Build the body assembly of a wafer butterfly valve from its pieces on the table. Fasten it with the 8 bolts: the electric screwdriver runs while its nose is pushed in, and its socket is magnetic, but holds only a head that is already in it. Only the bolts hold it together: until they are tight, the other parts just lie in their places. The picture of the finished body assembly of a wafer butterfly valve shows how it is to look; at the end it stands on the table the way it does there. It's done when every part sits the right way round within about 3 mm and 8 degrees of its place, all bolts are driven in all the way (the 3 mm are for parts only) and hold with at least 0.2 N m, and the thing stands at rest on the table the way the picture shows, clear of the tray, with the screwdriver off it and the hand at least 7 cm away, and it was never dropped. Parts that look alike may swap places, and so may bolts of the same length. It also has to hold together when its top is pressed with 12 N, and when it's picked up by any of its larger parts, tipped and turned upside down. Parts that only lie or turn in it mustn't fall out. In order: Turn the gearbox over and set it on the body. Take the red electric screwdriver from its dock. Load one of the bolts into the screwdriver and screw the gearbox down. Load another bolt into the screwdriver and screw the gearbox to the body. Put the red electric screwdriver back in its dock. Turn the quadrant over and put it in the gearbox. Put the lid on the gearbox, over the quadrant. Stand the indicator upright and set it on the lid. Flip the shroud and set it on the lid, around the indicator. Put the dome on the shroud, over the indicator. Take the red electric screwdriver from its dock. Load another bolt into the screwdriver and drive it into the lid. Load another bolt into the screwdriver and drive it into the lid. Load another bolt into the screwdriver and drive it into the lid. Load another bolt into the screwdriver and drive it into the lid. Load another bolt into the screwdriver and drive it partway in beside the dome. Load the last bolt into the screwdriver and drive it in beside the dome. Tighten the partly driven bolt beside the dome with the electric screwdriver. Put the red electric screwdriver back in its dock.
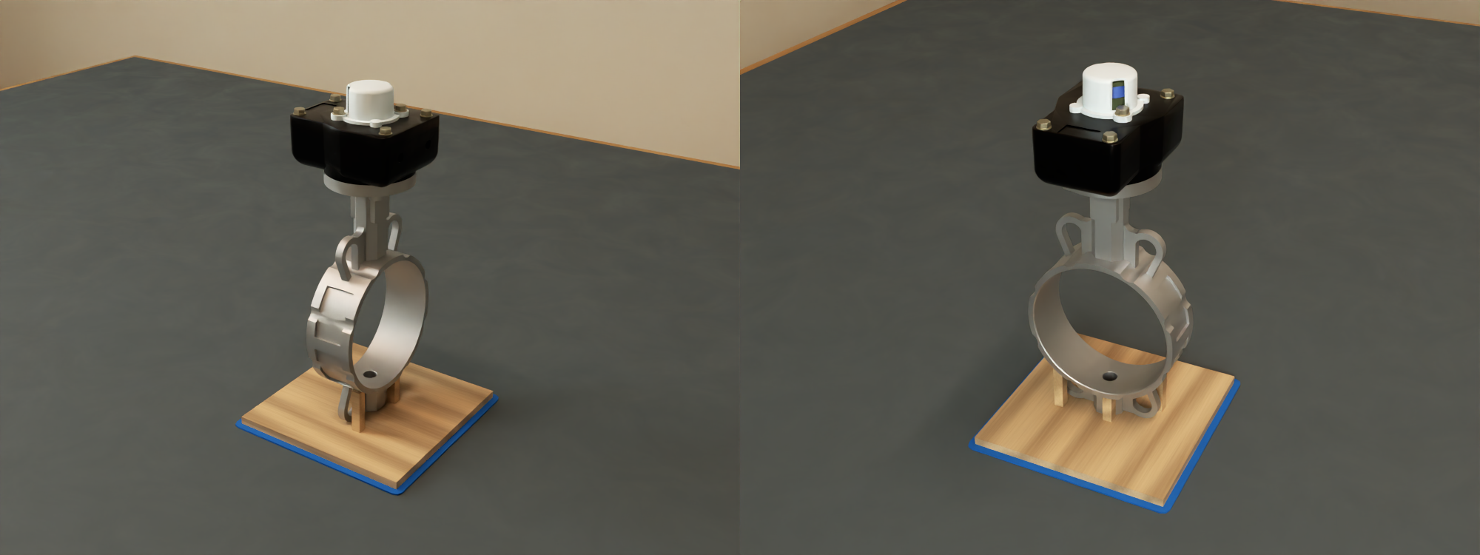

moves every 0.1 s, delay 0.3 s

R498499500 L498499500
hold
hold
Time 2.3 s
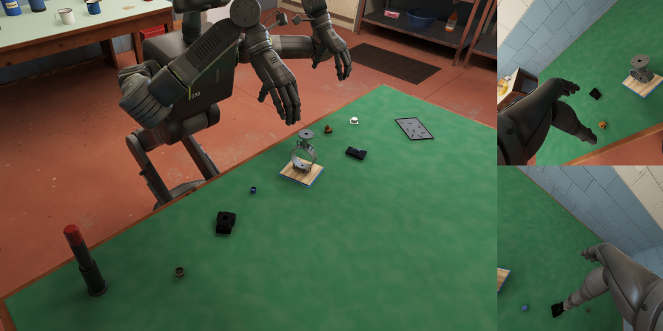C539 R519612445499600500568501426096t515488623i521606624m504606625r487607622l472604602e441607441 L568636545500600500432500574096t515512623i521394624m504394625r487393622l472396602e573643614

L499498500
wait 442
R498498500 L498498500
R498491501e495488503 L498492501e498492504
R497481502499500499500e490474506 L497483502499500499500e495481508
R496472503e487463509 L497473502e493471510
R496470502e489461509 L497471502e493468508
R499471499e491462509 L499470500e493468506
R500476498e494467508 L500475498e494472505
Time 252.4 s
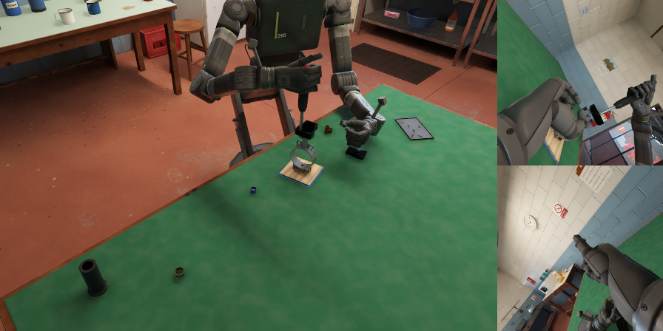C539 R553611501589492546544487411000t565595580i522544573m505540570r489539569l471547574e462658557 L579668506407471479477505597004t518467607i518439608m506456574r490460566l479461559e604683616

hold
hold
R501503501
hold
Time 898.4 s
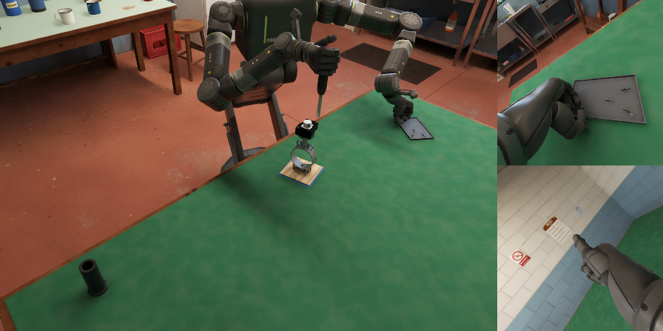C539 R570600496595492471470487405000t566595580i522541571m505537568r489536567l471547573e471656540 L658704568511598484419499441005t517467606i518439608m506457574r490460566l478461559e659628627

L503499504t500499500m500500497r500500497l501499498
L503499504m500500497r500499498l500500498
L503499504t500499500r500499498l500500498
L504499504
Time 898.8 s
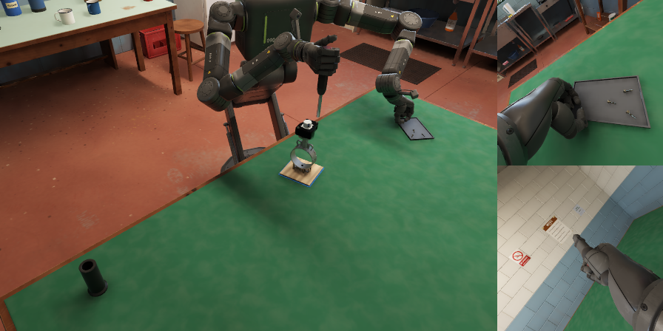C539 R570600496595492471470487405000t566595580i522541571m505537568r489536567l471547573e471656540 L659705569511598484419499441001t518465605i518441607m506457572r490460564l479461557e659628628

L503500504t500502501i500498501m500500502r500501503l500500502
L502499503l500500502
L500498502
L498492501m500500502r500500502l500500502
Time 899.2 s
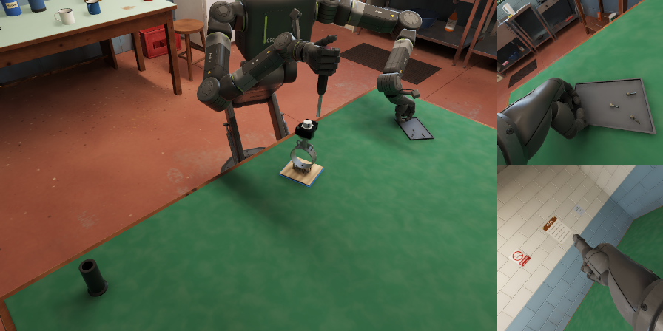C539 R570600496595492471470487405000t566595580i522541571m505537568r489536567l471547573e471656540 L661705571511598484419499441000t518464606i518442607m507457569r490459561l479460555e660628630

L495486502501500499500m500500503e501493499
L493484504502500498500
L493487505
L495493504501500498500
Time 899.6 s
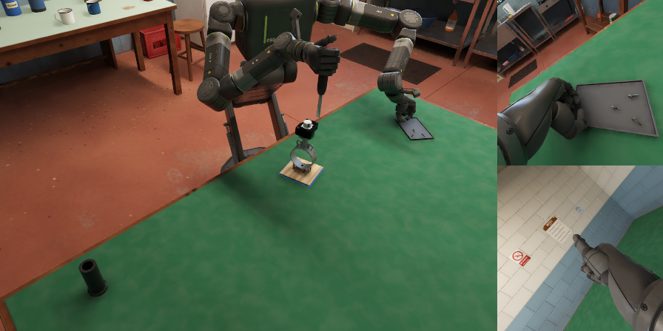C539 R570600496595492471470487405000t566595580i522541571m505537568r489536567l471547573e471656540 L661703571511598484419499442003t517466607i518440608m507457572r490460565l479461558e660627631

hold
hold
hold
hold
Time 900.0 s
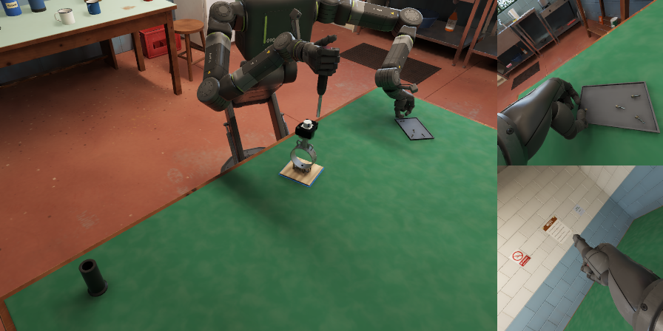C539 R570600496595492471470487405000t566595580i522541571m505537568r489536567l471547573e471656540 L659699573513598486419503442004t517467607i518440608m507457574r490460566l478461559e660625631

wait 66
L499498501
L498497501504504502500
L497495501509510504500
L495492501516518507500
L493490502522525509500
L492488504526530511500
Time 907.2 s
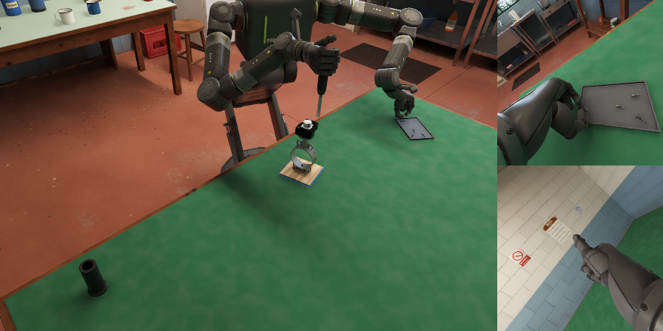C539 R570600496595492471470487405000t566595580i522541571m505537568r489536567l471547573e471656540 L659699573512598487418503443004t517467607i518440608m507457574r490460566l478461559e660625631

L492487506528533513500
L493486507529534514500e500488494
L494485508528534515500
L495484508528533516500
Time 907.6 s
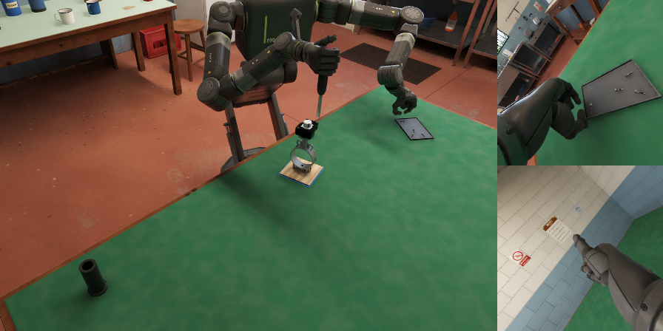C539 R570600496595492471470487405000t566595580i522541571m505537568r489536567l471547573e471656540 L656696574500599513404504473004t517467607i518440608m507457574r490460566l478461559e660623629

L495483508528533516500
L496483508528534517500
L497484507527534517500e498490493
L499485507526533518500
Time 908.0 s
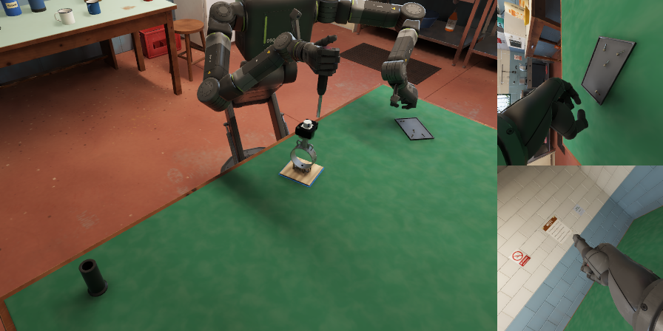C539 R570600496595492471470487405000t566595580i522541571m505537568r489536567l471547573e471656540 L654690579496585552403484518004t517467607i518440608m507457574r490460566l478461559e660619627

L500484507526533519500
L502485506526534520500
L503485505526535521500
L504487503525534522500
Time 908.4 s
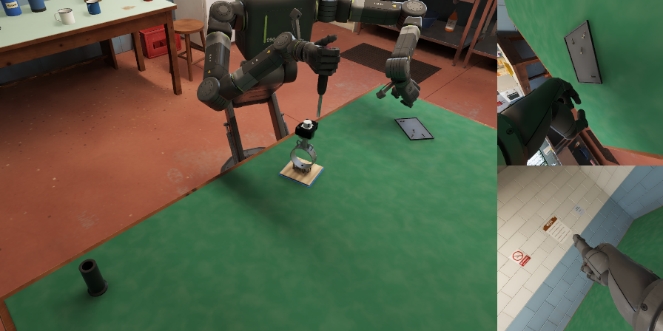C539 R570600496595492471470487405000t566595580i522541571m505537568r489536567l471547573e471656540 L654683582509560579427450547004t517467607i518440608m507457574r490460566l478461559e660615625

L504489503525534523500
L505491501524535523500e498495493
L505493499523535524500
L506496497522535525500
